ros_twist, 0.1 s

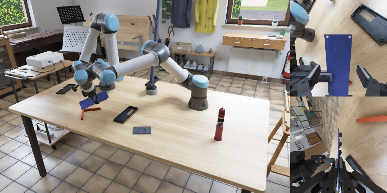R 518 -218 157, 45 69 -56, -60 -22 -77, 1. L 529 -156 167, -60 -22 -76, 45 69 -56, 85. Camera 1565 768 819, -79 -42 -44, -46 89 -2

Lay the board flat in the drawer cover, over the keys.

right_twist: {linear: {x: 0.000, y: 0.000, z: 0.000}, angular: {x: 0.00, y: 0.00, z: 0.00}}
right_gripper: {position: 0.000}
left_twist: {linear: {x: -0.026, y: 0.002, z: -0.024}, angular: {x: 0.00, y: 0.00, z: 0.00}}
left_gripper: {position: 0.085}
